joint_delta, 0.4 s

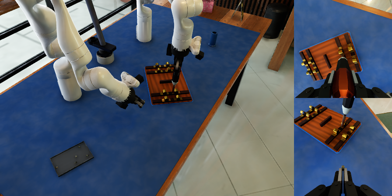R joints -38 37 -23 124 -49 35 138, 435 -264 864, 15 62 -77, 97 -24 0, 2. L joints 46 57 10 36 -5 99 120, 510 -78 960, -11 17 -98, 33 -92 -19, 30. Camera 875 -877 1617, -40 60 -70, 83 55 0

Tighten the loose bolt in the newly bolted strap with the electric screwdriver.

R500500500500500500500498 L503438497623502407507470
